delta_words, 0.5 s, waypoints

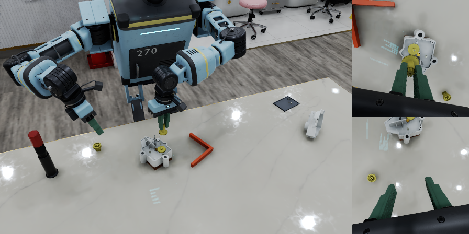R -274 655 682, 30 95 2, 59 -17 -79, 54. L -47 732 772, -5 100 -6, -83 -8 -55, 13. Camera 910, 0 67 75, 100 0 0

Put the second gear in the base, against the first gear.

R left 68 up 11 near 13 tipnear 1 tipleft 17 L left 17 down 21 away 3 tipaway 4 cw 9 tipright 3 close 7
